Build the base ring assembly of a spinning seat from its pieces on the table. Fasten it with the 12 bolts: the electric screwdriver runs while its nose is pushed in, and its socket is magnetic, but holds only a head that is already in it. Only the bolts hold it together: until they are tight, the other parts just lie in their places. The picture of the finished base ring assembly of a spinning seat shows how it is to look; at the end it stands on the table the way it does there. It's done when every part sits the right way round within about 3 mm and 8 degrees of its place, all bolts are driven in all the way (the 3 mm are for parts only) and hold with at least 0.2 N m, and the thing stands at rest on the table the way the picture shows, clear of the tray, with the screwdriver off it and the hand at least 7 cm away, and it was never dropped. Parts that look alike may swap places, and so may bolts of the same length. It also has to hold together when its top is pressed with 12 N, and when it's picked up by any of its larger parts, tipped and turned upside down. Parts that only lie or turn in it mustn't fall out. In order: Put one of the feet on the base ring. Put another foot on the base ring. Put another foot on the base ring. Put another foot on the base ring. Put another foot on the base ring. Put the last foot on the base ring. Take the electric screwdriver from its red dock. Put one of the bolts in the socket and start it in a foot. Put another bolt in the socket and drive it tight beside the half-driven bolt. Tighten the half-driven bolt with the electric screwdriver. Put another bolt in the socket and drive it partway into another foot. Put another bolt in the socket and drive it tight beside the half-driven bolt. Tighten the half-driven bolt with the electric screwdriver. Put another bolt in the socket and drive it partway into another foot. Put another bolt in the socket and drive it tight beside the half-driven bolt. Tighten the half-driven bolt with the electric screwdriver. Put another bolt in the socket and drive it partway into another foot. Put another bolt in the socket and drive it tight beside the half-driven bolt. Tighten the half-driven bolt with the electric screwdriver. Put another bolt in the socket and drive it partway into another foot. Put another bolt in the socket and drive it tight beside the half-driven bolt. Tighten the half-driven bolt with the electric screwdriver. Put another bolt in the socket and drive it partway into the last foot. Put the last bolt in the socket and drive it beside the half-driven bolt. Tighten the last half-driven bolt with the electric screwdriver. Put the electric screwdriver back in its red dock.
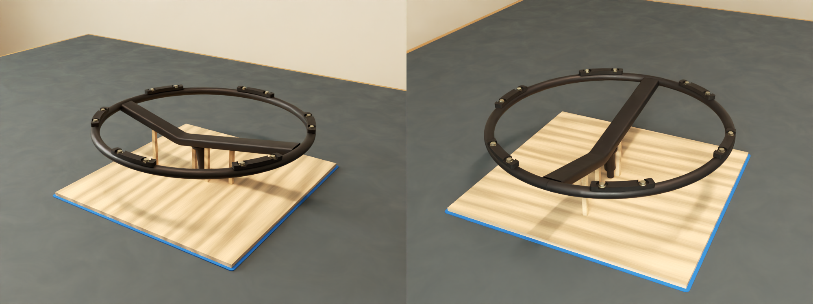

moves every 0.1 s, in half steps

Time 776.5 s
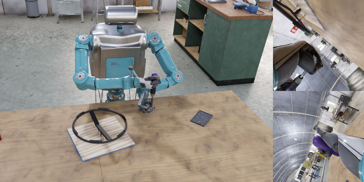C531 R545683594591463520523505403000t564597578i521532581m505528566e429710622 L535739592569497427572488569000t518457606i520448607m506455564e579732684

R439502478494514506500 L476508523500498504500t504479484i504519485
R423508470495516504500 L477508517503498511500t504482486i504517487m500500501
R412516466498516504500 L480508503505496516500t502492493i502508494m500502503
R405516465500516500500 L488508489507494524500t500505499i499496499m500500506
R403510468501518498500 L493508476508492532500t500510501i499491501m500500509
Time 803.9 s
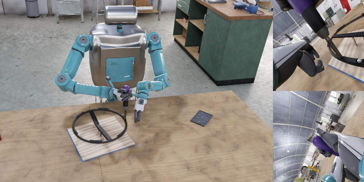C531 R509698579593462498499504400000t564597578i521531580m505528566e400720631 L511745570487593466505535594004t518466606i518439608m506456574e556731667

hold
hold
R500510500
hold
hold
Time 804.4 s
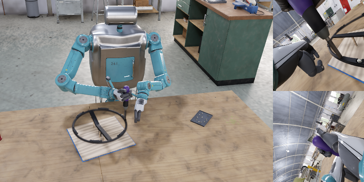C531 R509699579593462498499504400000t564597578i521531580m505528566e400720631 L511745570487593466505535594004t518466606i518439608m506456574e556731667

hold
R502510501
R499510502
hold
R500510500
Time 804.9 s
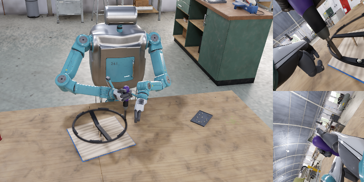C531 R508699580593462498499504400000t564597578i521531580m505528566e399720631 L511745570487593466505535594004t518466606i518439608m506456574e556731667

R500512500
hold
hold
hold
hold
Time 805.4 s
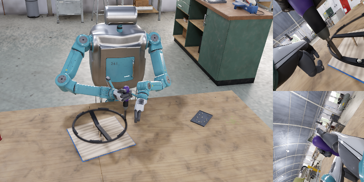C531 R509699580593462498499504400000t564597578i521531580m505528566e400720631 L511745570487593466505535594004t518466606i518439608m506456574e556731667

hold
hold
hold
hold
hold
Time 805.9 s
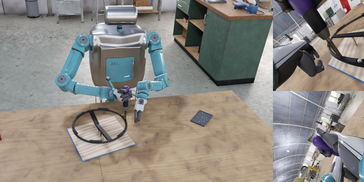C531 R508699580593462498499504400000t564597578i521531580m505528565e400720631 L511745570487593466505535594004t518466606i518439608m506456574e556731667

hold
Ri501501488
Ri501500487
hold
hold
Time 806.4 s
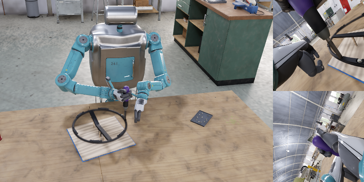C531 R509699580593462498499504400000t564597578i521531580m505528565e400720631 L511745570487593466505535594004t518466606i518439608m506456574e556731667

hold
hold
R500508500
R499504502
R499496502
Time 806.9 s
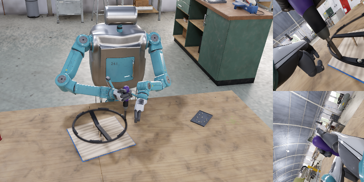C531 R508699580593462498499504400000t564597578i521531580m505528565e399720631 L511745570487593466505535594004t518466606i518439608m506456574e556731667

R499486502
R497480505
R492474514
R488480526
R484492534
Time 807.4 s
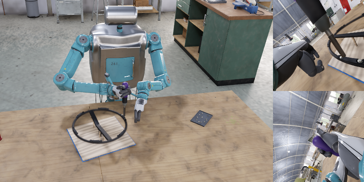C531 R506694583592461498499504400000t564597578i521531580m505528565e397718631 L511745570487593466505535594004t518466606i518439608m506456574e556731667

R481498535499500502500
R484498530
R490498519
hold
hold
hold
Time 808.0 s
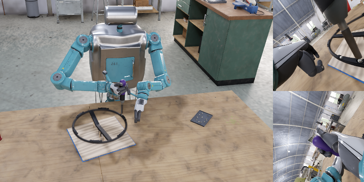C531 R503694589592461498499504400000t564597578i521531580m505527565e392718633 L511745570487593466505535594004t518466606i518439608m506456574e556731667

hold
hold
R500500500
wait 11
R500500500
R500504500
R500508500
R502510501
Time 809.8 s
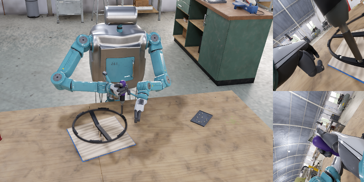C531 R503696589592461498499504400000t564597578i521531580m505527565e392718633 L511745570487593466505535594004t518466606i518439608m506456574e556731667

R503510499
R503508499
R500504500
R499506502500500500500
R499508502
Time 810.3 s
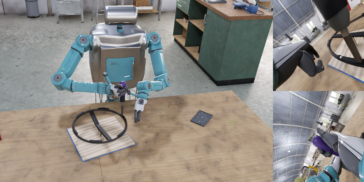C531 R503697589592461498499503400000t564597578i521531580m505528565e393719634 L511745570487593466505535594004t518466606i518439608m506456574e556731667

R500510500
R501512498501500498500
R501512498
R500512500
hold
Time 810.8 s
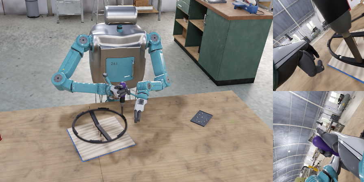C531 R503698589592461498499503400000t564597578i521531580m505527565e393720634 L511745570487593466505535594004t518466606i518439608m506456574e556731667

R500508500
hold
R498510499
hold
R501510498
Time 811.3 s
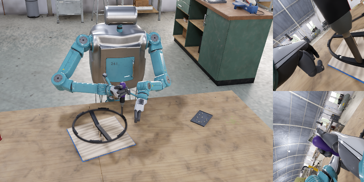C531 R503698589592461498499503400000t564597578i521531580m505527565e393720634 L511745570487593466505535594004t518466606i518439608m506456574e556731667

hold
hold
R500510500
hold
R499510502
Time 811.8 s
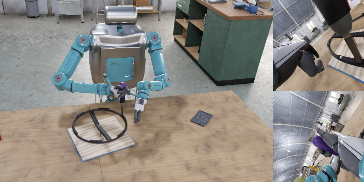C531 R503699589592461498499503400000t564597578i521531579m505527565e393721634 L511745570487593466505535594004t518466606i518439608m506456574e556731667

hold
R500510500
hold
Re502502501
R500510500
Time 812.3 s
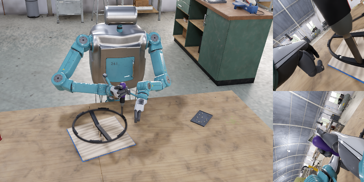C531 R503699589592461498499503400000t564597578i521531579m505527565e393720634 L511745570487593466505535594004t518466606i518439608m506456574e556731667

hold
hold
hold
hold
hold
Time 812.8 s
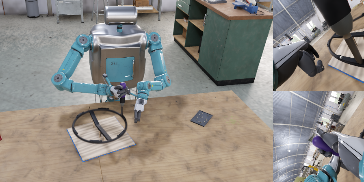C531 R504699589592461499500503400000t564597578i521530579m505527564e393720634 L511745570487593466505535594004t518466606i518439608m506456574e556731667

R498510499i501501487
hold
hold
hold
hold
hold
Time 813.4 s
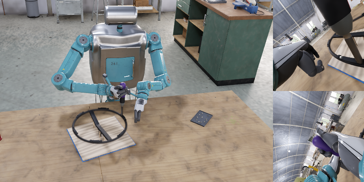C531 R503699589592461498499503400000t564597578i521530579m505527565e393720634 L511745570487593466505535594004t518466606i518439608m506456574e556731667

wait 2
R500506500
R500500500
R500490500
R500482500
R499478502
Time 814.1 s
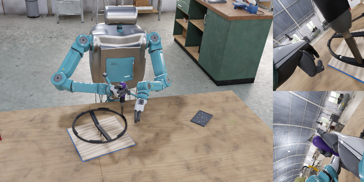C531 R503697588592461498499504400000t564597578i521530579m505527565e393719634 L511746570487593466505535594004t518466606i518439608m506456574e556732667

R499478502
hold
R501498498
hold
hold
hold
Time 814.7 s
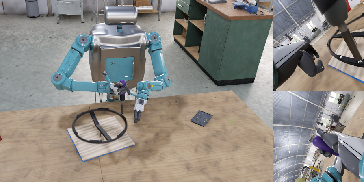C531 R503695589592460498499504400000t564597578i521530579m505527565e393718633 L511745570487593466505535594004t518466606i518439608m506456574e556731667

hold
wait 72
R500498500 L505500503500498500500
R500494500 L514500508502494501500
R502488501 L531504514504486502500e517506511
R502480501 L547506523504478502500
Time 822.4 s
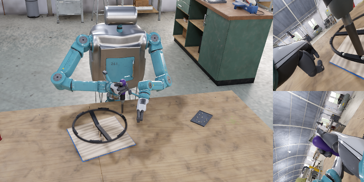C531 R503693589592460498499504400000t564597578i521530579m505527565e393718633 L515746572489594466498533594004t518466606i518439608m506456574e558732669

R500470500 L561510531506472501500
R499460502 L576512536508466502500e524516531
R499460502 L581512539508462502500
R500468500 L583512540508462502500
R500478500 L583514540510462503500
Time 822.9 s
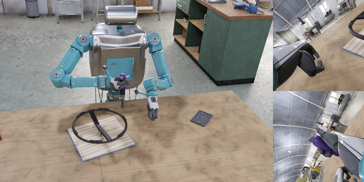C531 R503684589592460498499504400000t564597578i521530579m505527565e392712630 L536749582497595470467527590004t518466606i518439608m506456574e564737677

L584516543510460503500
R500496500 L585516541508460502500e521508528
L584512539508462502500
L586512538510462503500
L586512539510462503500
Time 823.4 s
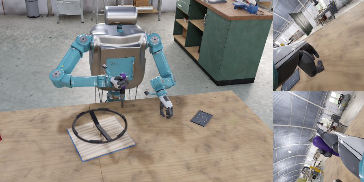C531 R503684589592460498499504400000t564597578i521530579m505527565e392712629 L559753594502597478436519575004t518466606i518439608m506456574e569739684

L586512542508462502500
L585512544508460502500
L585514544511460501500e521496516
L583514540511462501500
L585512541508462502500
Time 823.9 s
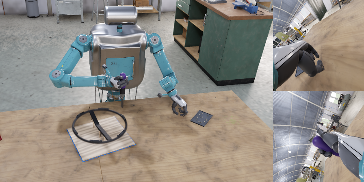C531 R503684589592460498499504400000t564597578i521530579m505527565e392712629 L582757605506599487413512549004t518466606i518439608m506456574e574739690

L584512543508462502500
L585510544508462502500
L587510540510462503500
L582510538508464502500
L572510535508468502500e520488502
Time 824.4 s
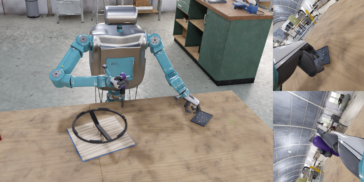C531 R503684589592460498499504400000t564597578i521530579m505527565e392712629 L604760617506600496402507517004t518466606i518439608m506456574e578738692

L555508528506474501500
L538504518504482500500
L520502509503490499500
hold
hold
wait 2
